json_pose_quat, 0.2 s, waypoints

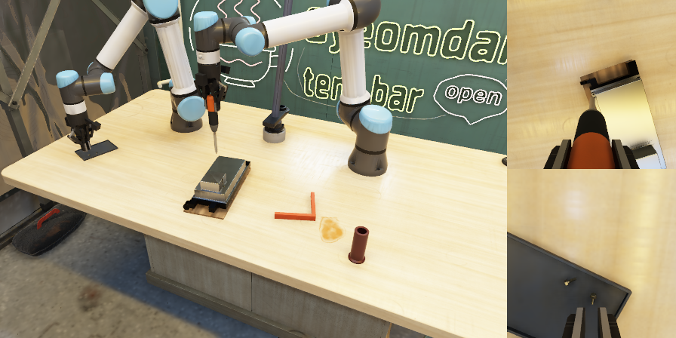R 464 -633 51, 0 0 -100, 100 7 0, 11. L 335 -101 276, -1 1 -100, 17 99 1, 35. Camera 1407 564 811, -76 -36 -54, -43 90 0
{"right": {"position": [0.464, -0.633, 0.051], "rotation": [0.000, -0.682, -0.732, -0.002], "gripper": 0.011}, "left": {"position": [0.335, -0.101, 0.276], "rotation": [0.005, -0.085, -0.996, -0.006], "gripper": 0.035}}

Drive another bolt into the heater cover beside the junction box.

{"right": {"position": [0.465, -0.636, 0.032], "rotation": [-0.002, -0.716, -0.698, -0.001]}, "left": {"position": [0.337, -0.099, 0.245], "gripper": 0.025}}
